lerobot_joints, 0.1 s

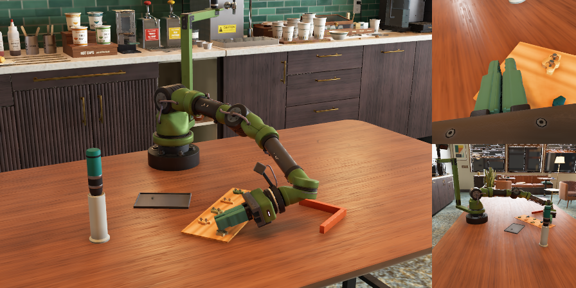R joints 26 88 -38 32 -65 116 -103, 306 -458 36, -82 -48 -31, -50 87 0, 6. Camera 664 -1599 605, -29 91 -30, 95 31 0
{"j1.pos": 26.3, "j2.pos": 88.2, "j3.pos": -37.9, "j4.pos": 31.5, "j5.pos": -65.4, "j6.pos": 116.3, "j7.pos": -103.1, "grip.pos": 7}

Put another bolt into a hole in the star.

{"j1.pos": 26.4, "j2.pos": 88.5, "j3.pos": -37.9, "j4.pos": 31.2, "j5.pos": -65.4, "j6.pos": 116.3, "j7.pos": -103.0, "grip.pos": 0}
